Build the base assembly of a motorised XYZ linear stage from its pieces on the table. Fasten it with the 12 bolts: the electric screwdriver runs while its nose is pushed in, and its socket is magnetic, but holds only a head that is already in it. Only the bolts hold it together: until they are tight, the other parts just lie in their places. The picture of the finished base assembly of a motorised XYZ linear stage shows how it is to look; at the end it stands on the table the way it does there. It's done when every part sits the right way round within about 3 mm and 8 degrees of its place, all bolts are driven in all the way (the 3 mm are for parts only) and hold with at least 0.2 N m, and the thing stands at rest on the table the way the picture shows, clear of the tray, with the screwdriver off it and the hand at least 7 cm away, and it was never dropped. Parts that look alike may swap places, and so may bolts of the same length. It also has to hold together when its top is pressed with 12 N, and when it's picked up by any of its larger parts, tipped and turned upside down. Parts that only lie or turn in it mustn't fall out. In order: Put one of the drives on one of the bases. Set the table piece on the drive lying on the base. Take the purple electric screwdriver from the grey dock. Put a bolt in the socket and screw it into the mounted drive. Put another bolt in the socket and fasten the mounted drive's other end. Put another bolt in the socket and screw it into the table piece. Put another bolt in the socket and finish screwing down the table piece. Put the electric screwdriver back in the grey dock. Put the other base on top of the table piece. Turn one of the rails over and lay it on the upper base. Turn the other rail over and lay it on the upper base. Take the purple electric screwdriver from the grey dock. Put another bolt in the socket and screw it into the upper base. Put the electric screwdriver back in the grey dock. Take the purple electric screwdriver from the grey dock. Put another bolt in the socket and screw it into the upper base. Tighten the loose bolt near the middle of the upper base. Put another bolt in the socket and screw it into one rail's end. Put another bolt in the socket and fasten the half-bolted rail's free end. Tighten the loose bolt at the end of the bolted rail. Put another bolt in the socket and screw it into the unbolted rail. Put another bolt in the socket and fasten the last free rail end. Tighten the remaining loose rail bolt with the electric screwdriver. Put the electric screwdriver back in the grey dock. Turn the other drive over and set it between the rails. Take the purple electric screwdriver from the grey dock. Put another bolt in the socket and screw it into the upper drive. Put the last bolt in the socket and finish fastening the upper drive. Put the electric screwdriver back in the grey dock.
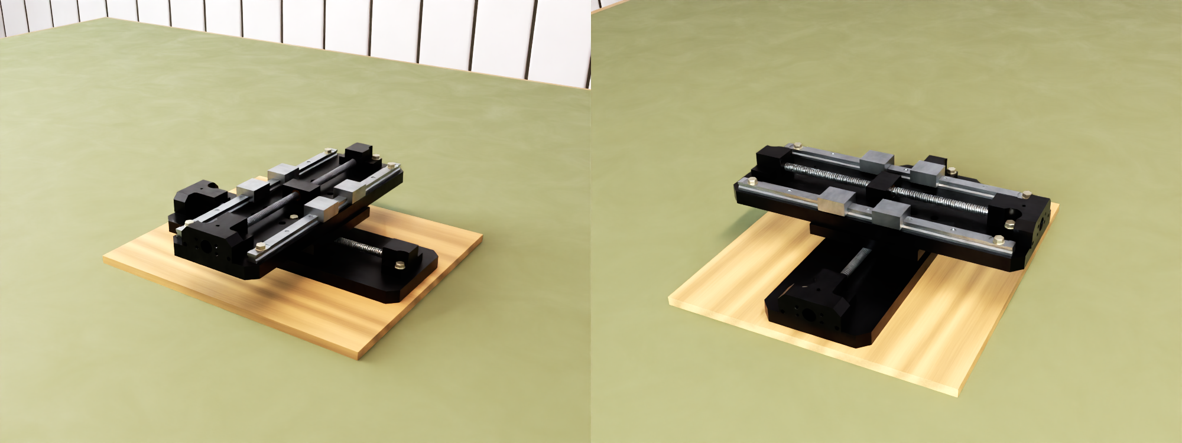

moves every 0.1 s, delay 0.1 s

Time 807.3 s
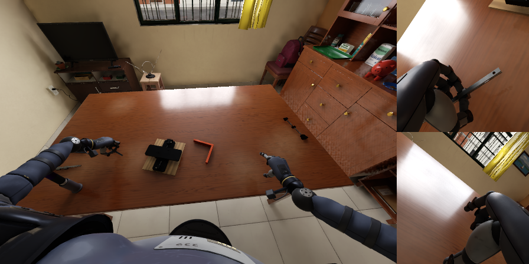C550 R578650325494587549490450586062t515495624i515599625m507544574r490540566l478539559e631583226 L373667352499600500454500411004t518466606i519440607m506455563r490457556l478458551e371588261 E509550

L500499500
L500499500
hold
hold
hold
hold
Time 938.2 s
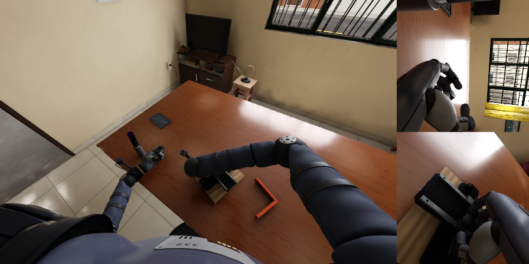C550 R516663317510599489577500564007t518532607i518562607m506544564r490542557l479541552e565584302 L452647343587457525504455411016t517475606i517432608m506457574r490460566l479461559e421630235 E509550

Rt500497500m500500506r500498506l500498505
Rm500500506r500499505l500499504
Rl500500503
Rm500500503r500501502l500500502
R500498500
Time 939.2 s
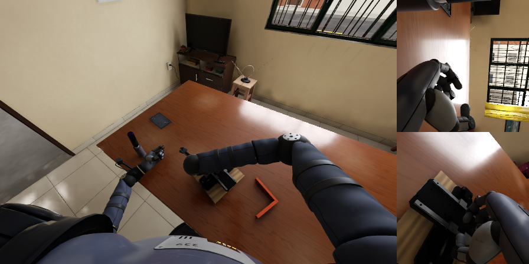C550 R516656317510599489577499564011t518528606i518565607m506544574r490540566l479539559e566581303 L452647343587457525504455411016t517475606i517432608m506457574r490460566l479461559e421630235 E509550

R500489500
hold
hold
hold
hold
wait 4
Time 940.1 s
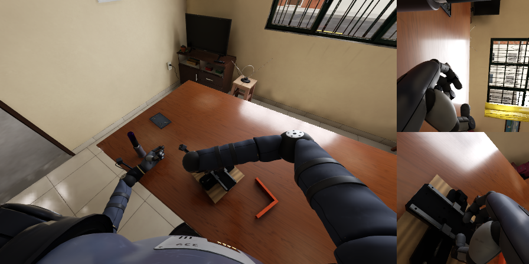C550 R516652317511599489577499564011t518528606i518565607m506544574r490540566l479539559e567579304 L452647343587457525504455411016t517475606i517432608m506457574r490460566l479461559e421630235 E509550

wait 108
L500499500
R510491501 L499485500
R524480502e525482500 L498464499
R538478503 L499450499
R546485504e540471496 L501447500
R549492505e541470493 L502449501
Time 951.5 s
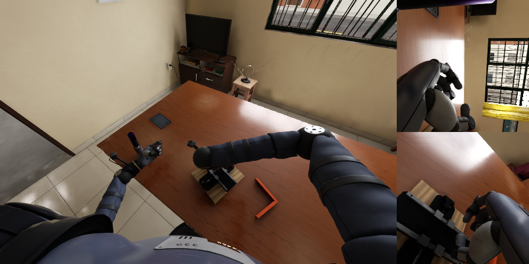C550 R527645318510599489577499564011t518528606i518565607m506544574r490540566l479539559e577574303 L452632343587458525504455411016t517475606i517432608m506457574r490460566l479461559e417628231 E509550

R550495506 L501450500e471488496
R550498506 L500450499
R550500506e540486480 L500449499
R549503507 L501451500
R548506508 L500457501
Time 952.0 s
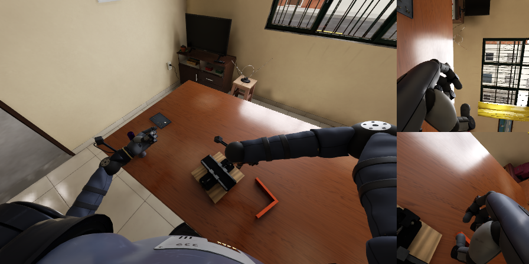C550 R554643322510599489577499564011t518528606i518565607m506544574r490540566l479539559e599562296 L452604343587458525504455411016t517475606i517432608m506457574r490460566l479461559e400620230 E509550

R545507507 L500469501
R540506505 L500481501
R530505503 L500490500
R519503502
R509501501
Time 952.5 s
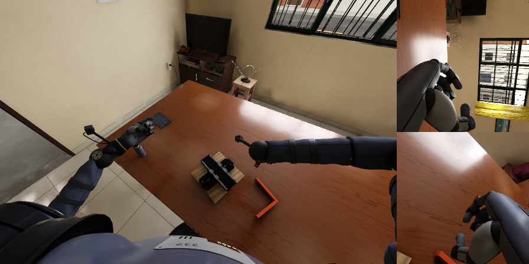C550 R574646325511599489577499564011t518528606i518565607m506544574r490540566l479539559e613559285 L452592344587458525504455411016t517475606i517432608m506457574r490460566l479461559e389612233 E509550

R503500500
hold
hold
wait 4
R501500499 L502500500 B500500496
R504500497 L505500501500501500500 B500500490
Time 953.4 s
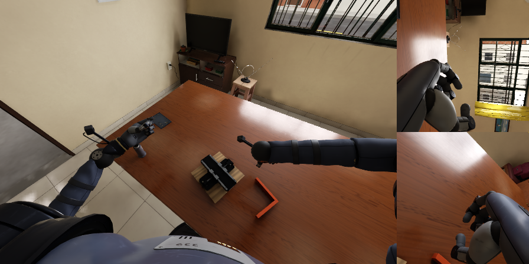C550 R576646325511599489577499564011t518528606i518565607m506544574r490540566l479539559e615559283 L452592344587457525503455411016t517475606i517432608m506457574r490460566l479461559e390612233 E509550

R508500494500502500500 L509499503500502500500 B500500482
R510500492500503500500 L513499504500503500500 B500500475
R512501491500503500500 L514500505500503500500 B500500468
R512500491500503500500 L514500505500503500500 B500500462
R511500491500503500500 L513500504500503500500 B500500457
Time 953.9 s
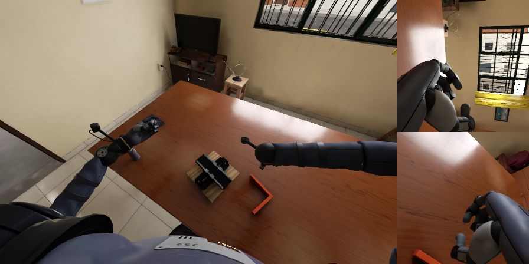C550 R579646322511599489578499562011t518528606i518565607m506544574r490540566l479539559e619559278 L456592345588457522500455411016t517475606i517432608m506457574r490460566l479461559e390613239 E509550

R510500491500503500500 L512500503500503500500 B499500451
R510500491500503500500 L512500503500503500500 B499500445
R510500491500503500500 L513500503500503501500 B500500439
R509500491500503500500 L512500503500502501500 B500500435
R508500493 L511500503500502500500 B499500431
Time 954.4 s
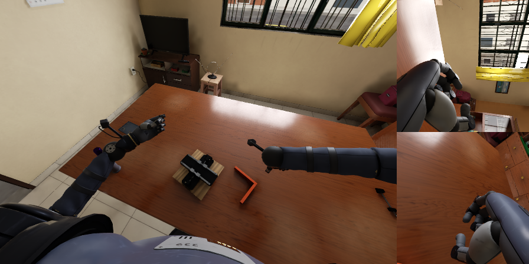C550 R586646317510599488582499557011t518528606i518565607m506544574r490540566l479539559e622559275 L464592347589457517495455411016t517475606i517432608m506457574r490460566l479461559e390614244 E509550

R507500494500502500500 L509500502500502500500 B499500427
R507500493e504496494 L509499501500502500500 B499500423
R506500493500502500500 L509499501500502500500e501499507 B499500420
R505500495 L507500501 B499500418
R505500496500502500500 L505501501499501500500 B499500416
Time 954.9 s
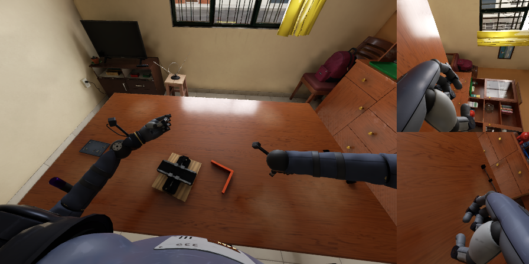C550 R589647314509599488584499554011t518528606i518565607m506544574r490540566l479539559e624559271 L469593348589457513492455411016t517475606i517432608m506457574r490460566l479461559e392615248 E509550

R503499497 L504499501 B499500415
R502500496 L504499500500501500500 B499500414
R502500497 L503500500 B500500414
B500500414
B499499415
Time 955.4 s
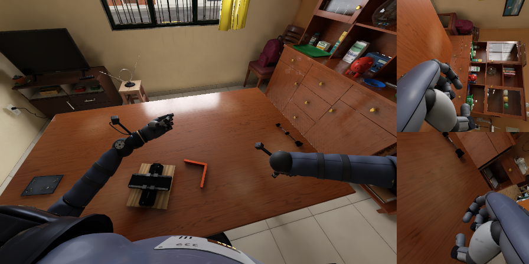C550 R591647312509599487585499553011t518528606i518565607m506544574r490540566l479539559e627559265 L471592349590457512490455411016t517475606i517432608m506457574r490460566l479461559e392615254 E509550

R499499501 L498500499 B499499417
R498499501 L497499498 B499499419
R497499503500499500500 L496500498500499500500 B499499422
R496500504 L495500499 B499499425
R495500504500499500500 L494500499500498500500 B499499429
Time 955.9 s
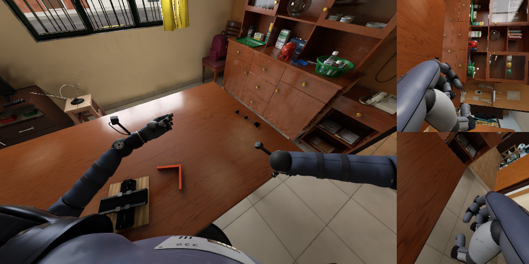C550 R591647313509599487585499553011t518528606i518565607m506544574r490540566l479539559e625559270 L471592348590457512490455411016t517475606i517432608m506457574r490460566l479461559e391614249 E509550

R494500505500498500500 L492500498 B499499434
R493500506500498500500e495498508 L491500497500498500500 B499499439
R493500506500498500500 L491499497500498500500 B499499443
R493500507500498500500 L490499498500498500500 B499499448
R493500507500498500500 L490501497500498500500 B499499454
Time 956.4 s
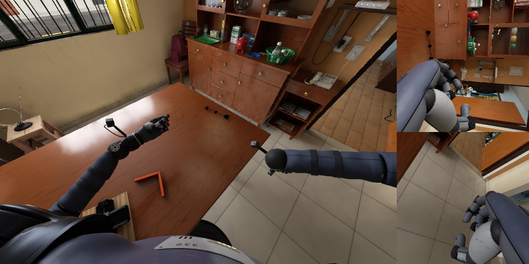C550 R587647316509599488583499556011t518528606i518565607m506544574r490540566l479539559e623559273 L467593348589457515494455411016t517475606i517432608m506457574r490460566l479461559e390614246 E509550

R491499508500497500500 L489500497500497500500 B500499461
R490499508500497500500 L487500496500497500500 B500499467
R489500509500497500500 L486500497500497500500 B499499474
R489500510500497500500 L486500496500497500500 B499499481
R489499509500497500500 L486499495500497500500 B499499487
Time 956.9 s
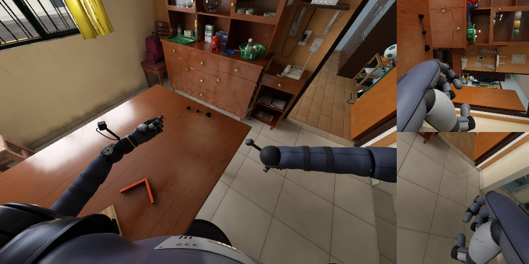C550 R583647320510599488580499560011t518528606i518565607m506544574r490540566l479539559e619560277 L460593346588458520498454411016t517475606i517432608m506457574r490460566l479461559e390614240 E509550

R489499508500497500500e492499511 L487500495500497500500
R489500508501497500500 L487500496500497500500e500501489 B496499499
R490500507500498500500 L489500497 B490499500
R494499504500499500500 L493499496501499499500 B481499498
R499500498 L499500496e501500498 B471499494
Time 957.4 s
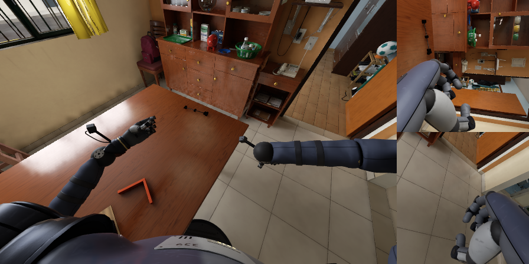C550 R577647324510599489577499564011t518528606i518565607m506544574r490540566l479539559e615558281 L454592344587458524503454411016t517475606i517432608m506457574r490460566l479461559e389612233 E509550

R503498495 L504498498 B463500489
R506499493501501500500 L506498499500501500500 B456500487
R505500495 L505499501 B449501488
R501499498 L501500500 B443501490
R498499499 L498499498 B438501491
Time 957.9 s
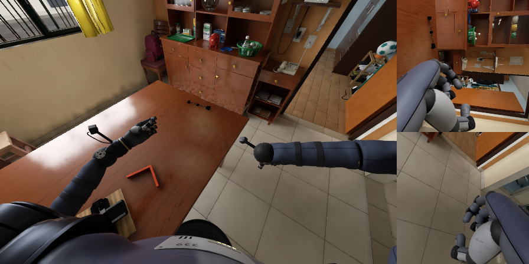C550 R578647323510599489577499563011t518528606i518565607m506544574r490540566l479539559e616559278 L455593344587457524502455411016t517475606i517432608m506457574r490460566l479461559e389613232 E509550

R496498500 L496499497 B434502492
R497499500 L497499498 B431502492
R498500501 L498500499 B429502495
R497500502500499500500 L496500499500499501500 B429502497
R496500502 L495500499 B429502498
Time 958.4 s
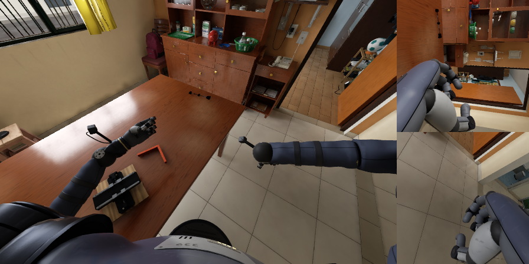C550 R577647324510599489577499563011t518528606i518565607m506544574r490540566l479539559e615559282 L454593344587457524502455411016t517475606i517432608m506457574r490460566l479461559e389613235 E509550

R496500502500499500500 L496500499 B431502499
R497500502 L497500499 B434502500
L498500500500499500500 B438502501
R499501502 L499500501 B442501503
R498501502500499500500 L498500500 B448501504
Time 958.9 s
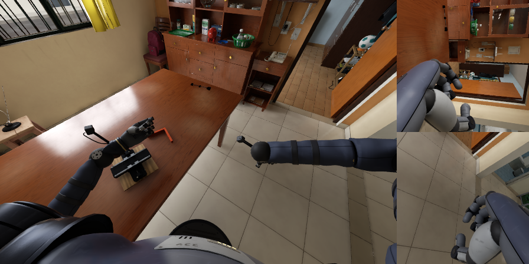C550 R576647325511599489577499564011t518528606i518565607m506544574r490540566l479539559e615559284 L452593344587458525503455411016t517475606i517432608m506457574r490460566l479461559e389612234 E509550

R498500502 B455501503
L500501501 B463501502
R501501502 B471501502
B479501502
B488501502
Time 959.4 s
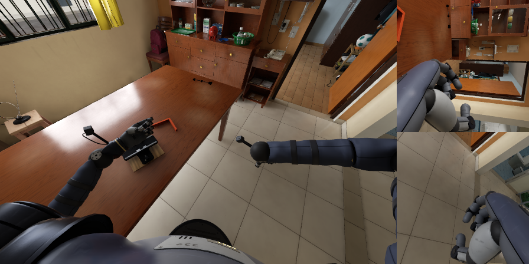C550 R575647326511599490576499565011t518528606i518565607m506544574r490540566l479539559e614560284 L451593344587458525504455411016t517475606i517432608m506457574r490460566l479461559e389612233 E509550

R501501501 B496501503
R500501502 L499501502 B500501506
R496501504499499500500 L496501500500499500500 B501501514
R491500506500498500500 L490500496500497500500 B500501524
R486499509500497500500 L485499493500496499500 B500501534
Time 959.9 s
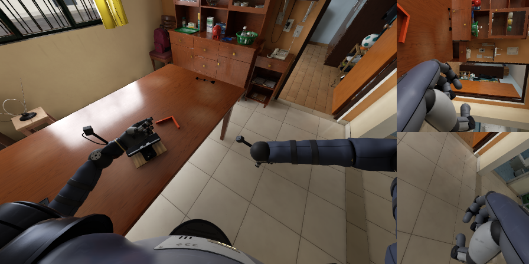C550 R574647326511599489576499565011t518528606i518565607m506544574r490540566l479539559e613560284 L450593343587458526504455411016t517475606i517432608m506457574r490460566l479461559e389612231 E509550

R483498510500496500500 L482499492500496499500 B500501543
R483499511500495500500 L481500492500496500500 B500501551
R485500511500496500500 L483501493500496500500 B500501558
R485500509500496500500 L485500492500497500500 B500501565
R486500508500497500500 L486500492500497500500 B500501571
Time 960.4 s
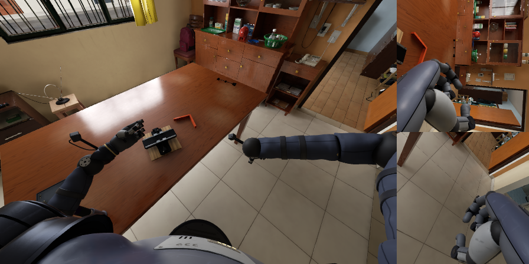C550 R568647331511599489571499570011t518528606i518565607m506544574r490540566l479539559e607561291 L443593340585458532510455412016t517475606i517432608m506457574r490460566l479461559e391611221 E509550

R487500507500497500500 L487500493500497500500 B500501575
R490499505501497500500 L490500495501497500500 B499501578
R493500504 L493500496 B499501581
R495500502500499500500 L494499496500499499500 B499501583
R495500502500499500500 L495499497500499499500 B500501583
